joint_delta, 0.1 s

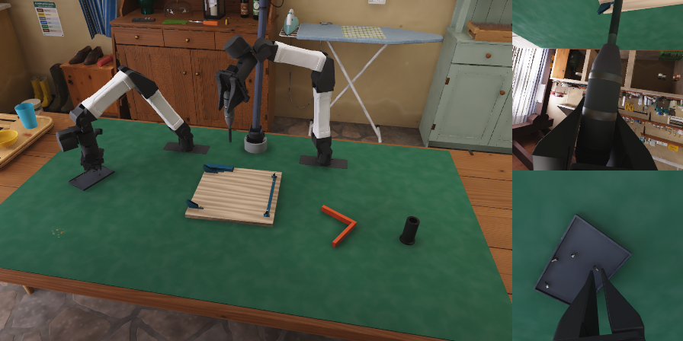R joints -40 29 88 64 91 -64, 319 -571 38, -1 -1 -100, -40 92 0, 12. L joints 69 5 69 53 128 25, 291 -52 327, 80 -37 -48, 42 91 0, 35. Camera 1441 267 916, -80 -15 -58, -18 98 0

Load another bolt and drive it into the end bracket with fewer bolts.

R511485519495500382500 L500500500500500500490
